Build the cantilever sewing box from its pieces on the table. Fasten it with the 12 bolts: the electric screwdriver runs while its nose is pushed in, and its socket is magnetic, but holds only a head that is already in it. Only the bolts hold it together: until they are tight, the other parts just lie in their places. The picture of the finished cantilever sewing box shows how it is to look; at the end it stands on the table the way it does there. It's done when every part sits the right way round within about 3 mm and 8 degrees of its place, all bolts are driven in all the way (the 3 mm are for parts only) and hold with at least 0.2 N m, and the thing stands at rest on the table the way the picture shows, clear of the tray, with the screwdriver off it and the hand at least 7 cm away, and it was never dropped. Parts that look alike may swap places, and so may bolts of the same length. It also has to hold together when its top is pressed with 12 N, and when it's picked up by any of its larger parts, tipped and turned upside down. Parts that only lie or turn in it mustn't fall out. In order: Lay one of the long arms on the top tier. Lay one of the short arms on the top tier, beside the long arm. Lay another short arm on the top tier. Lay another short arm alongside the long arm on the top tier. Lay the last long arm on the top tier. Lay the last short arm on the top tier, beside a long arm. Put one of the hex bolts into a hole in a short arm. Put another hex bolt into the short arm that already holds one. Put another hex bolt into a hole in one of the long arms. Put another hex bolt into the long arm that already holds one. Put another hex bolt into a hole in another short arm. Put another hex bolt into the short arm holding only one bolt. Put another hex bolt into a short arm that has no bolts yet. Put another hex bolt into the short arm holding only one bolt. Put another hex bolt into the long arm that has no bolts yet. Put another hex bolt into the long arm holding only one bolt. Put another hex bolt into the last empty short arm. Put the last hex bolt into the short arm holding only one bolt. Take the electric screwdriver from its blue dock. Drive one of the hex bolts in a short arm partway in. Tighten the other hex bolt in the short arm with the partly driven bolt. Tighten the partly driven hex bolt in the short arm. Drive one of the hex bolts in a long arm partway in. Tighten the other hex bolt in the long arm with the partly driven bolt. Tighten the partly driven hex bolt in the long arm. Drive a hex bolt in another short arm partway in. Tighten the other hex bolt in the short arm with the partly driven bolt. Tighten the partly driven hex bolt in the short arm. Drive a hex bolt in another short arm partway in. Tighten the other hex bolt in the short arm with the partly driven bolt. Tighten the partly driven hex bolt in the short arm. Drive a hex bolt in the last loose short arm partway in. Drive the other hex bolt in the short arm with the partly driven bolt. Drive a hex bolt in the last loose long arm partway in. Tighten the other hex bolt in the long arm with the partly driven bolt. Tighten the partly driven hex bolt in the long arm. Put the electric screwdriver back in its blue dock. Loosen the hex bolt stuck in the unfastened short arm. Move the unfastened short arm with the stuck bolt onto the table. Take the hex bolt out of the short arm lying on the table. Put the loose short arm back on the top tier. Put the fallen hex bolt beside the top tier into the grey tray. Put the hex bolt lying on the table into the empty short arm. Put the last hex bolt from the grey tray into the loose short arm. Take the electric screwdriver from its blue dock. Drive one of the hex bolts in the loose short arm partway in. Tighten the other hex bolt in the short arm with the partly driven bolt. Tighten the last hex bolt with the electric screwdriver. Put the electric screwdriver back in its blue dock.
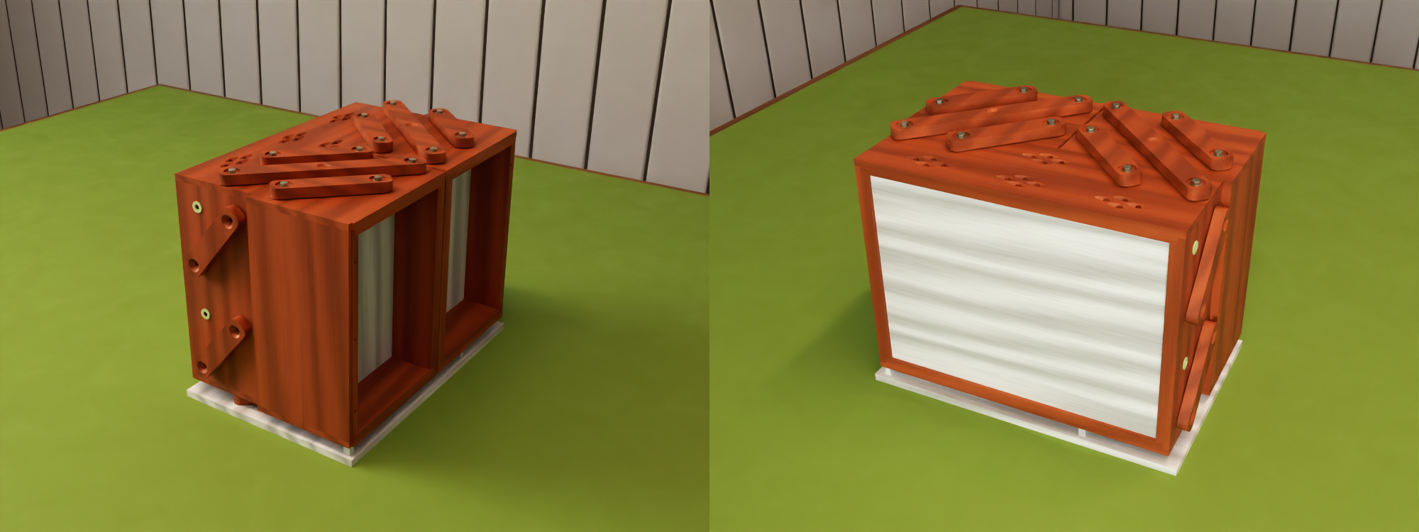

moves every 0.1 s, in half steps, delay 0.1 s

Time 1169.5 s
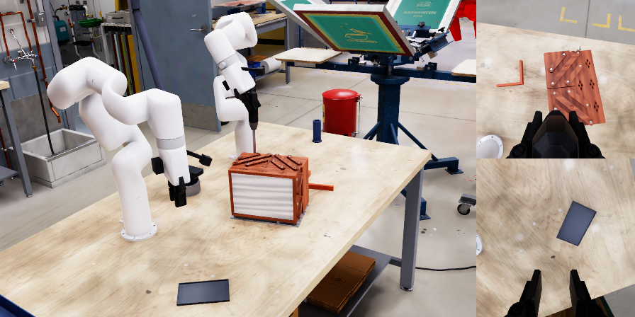C523 R446659557500600499544499410034e369591631 L502631675544587478455500411032e486593795

hold
L500498502
L500502502
L500504502
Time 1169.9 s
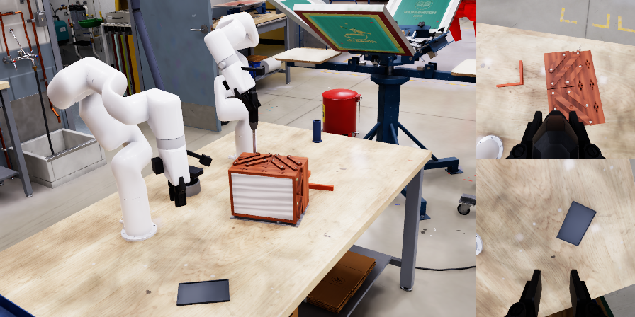C523 R446659557500600499544499410034e369591631 L502631676545587477455500411032e486593795

L500508502
L498508502
L500512502
hold
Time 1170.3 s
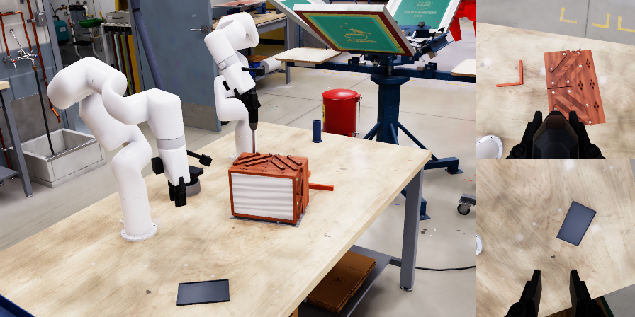C523 R446659557500600499544499410034e369591631 L502632676545587477455500411032e486593795

hold
hold
hold
hold
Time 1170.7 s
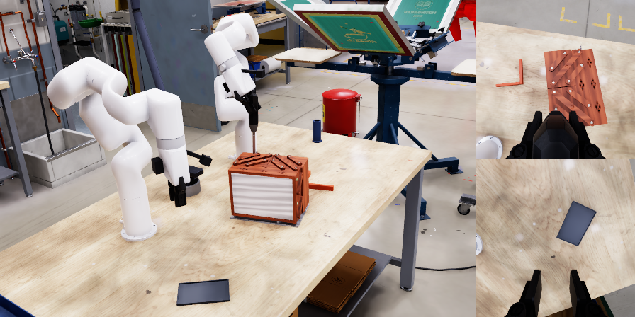C523 R446659557500600499544499410034e369591631 L502633676545587478455500411032e486593796

L500500500
hold
hold
hold
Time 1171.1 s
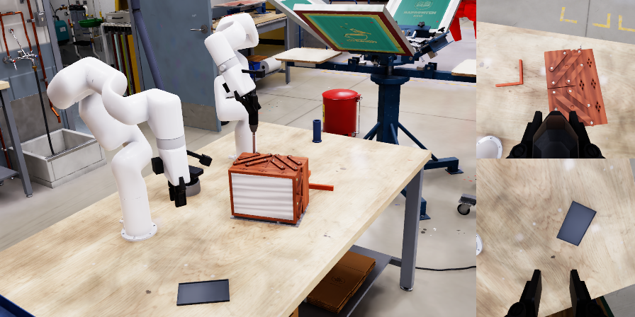C523 R446659557500600499544499410034e369591631 L502634676545587478455500411032e486593796

hold
hold
hold
hold
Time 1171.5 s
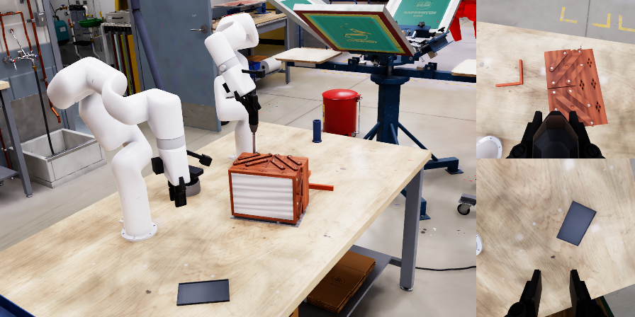C523 R446659557500600499544499410034e369591631 L502634676545587478455500411032e486593796

hold
hold
hold
L500494500
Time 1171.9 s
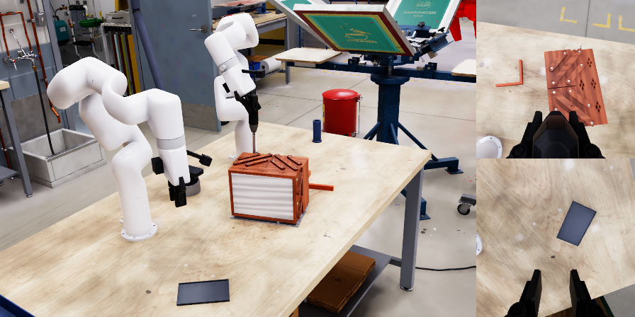C523 R446659557500600499544499410034e369591631 L502634676545587477455500411032e486593796

L498488498
L498484496
L500486496
hold
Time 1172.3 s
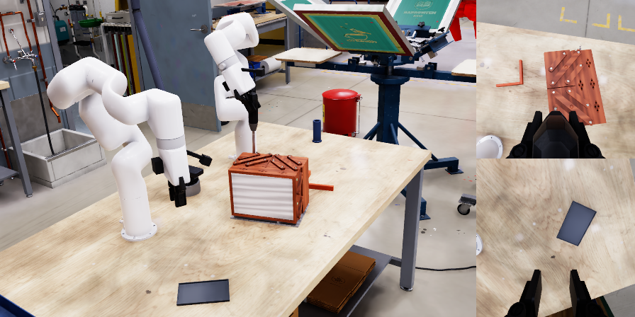C523 R446659557500600499544499410034e369591631 L502632676545587477455500411032e486593795

L500494500
hold
hold
hold
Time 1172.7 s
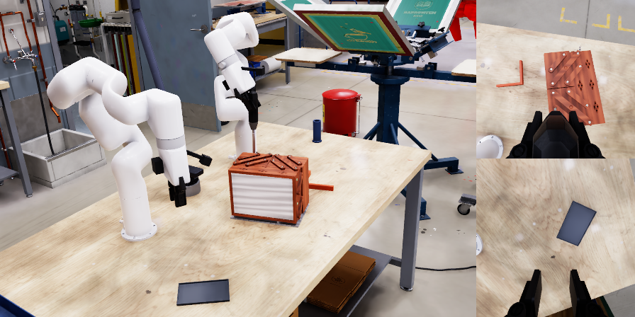C523 R446659557500600499544499410034e369591631 L502631675545587478455500411032e486593795

L500498500
hold
hold
hold
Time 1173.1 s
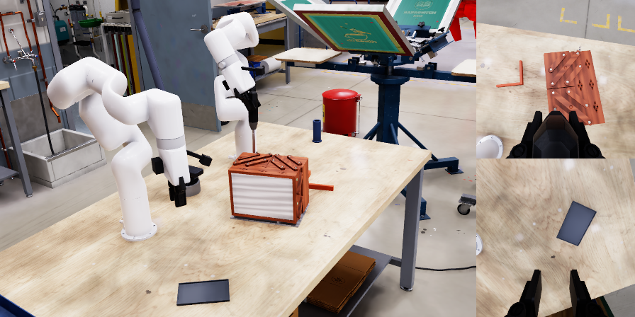C523 R446659557500600499544499410034e369591631 L502631675545587477455500411032e486593795

hold
hold
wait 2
L500496500
L500486500
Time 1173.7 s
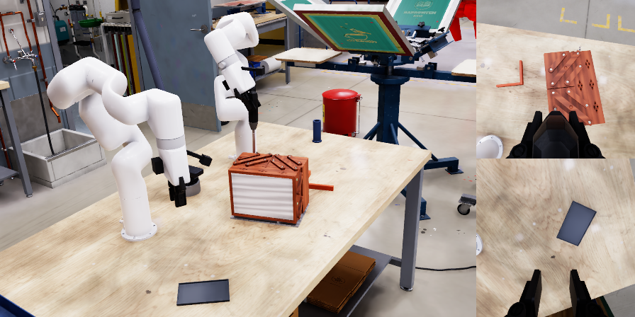C523 R446659557500600499544499410034e369591631 L502631675545587477455500411032e486593795

L500476498
L499468490
L500470476
L501476446
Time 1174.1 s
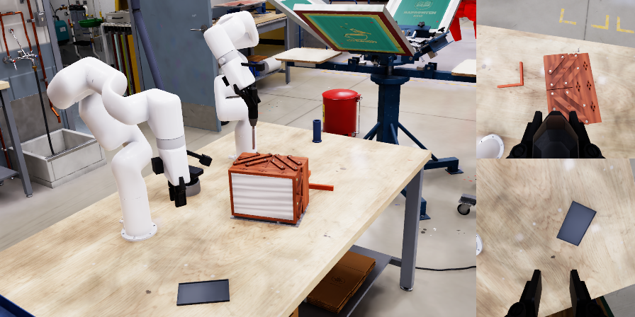C523 R446659557500600499544499410034e369591631 L502627674545587477455500411032e486592794

L500484418500500498500
L499492402
L499492406
L501494426
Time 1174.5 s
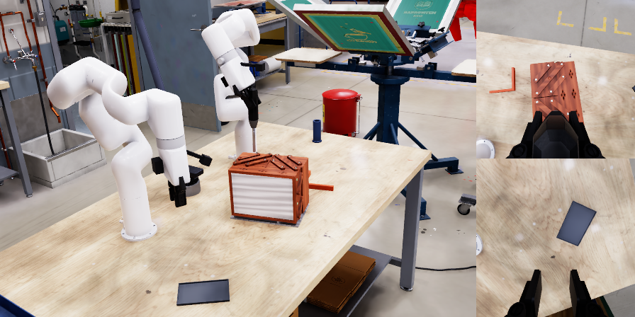C523 R446659557501600499544499410034e369591631 L502624658545586478455501411032e487588779

L501502446
L500516476
L499530492
L500538502
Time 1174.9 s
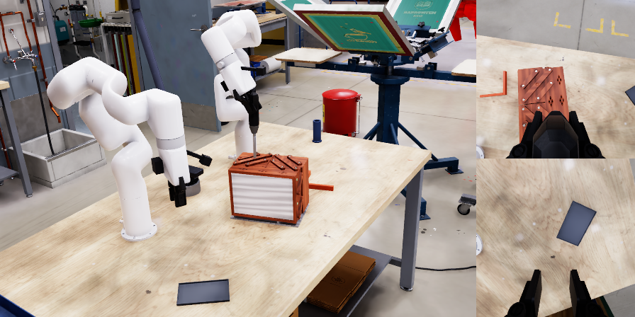C523 R446659557500600499544499410034e369591631 L502626648545586478455501411032e488587767

L500532502
L500520502
hold
hold
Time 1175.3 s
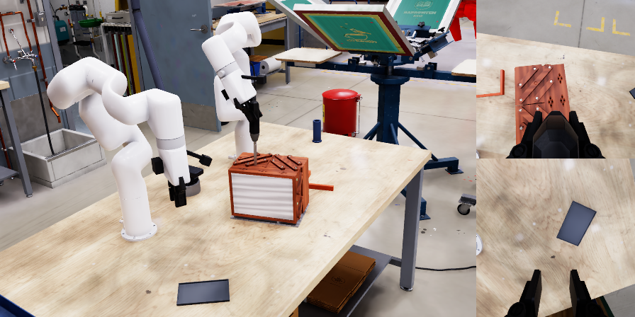C523 R446659557500600499544499410034e369591631 L503632648545586477455500411032e488587768

hold
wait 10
L500502500
L498506500
L500508502
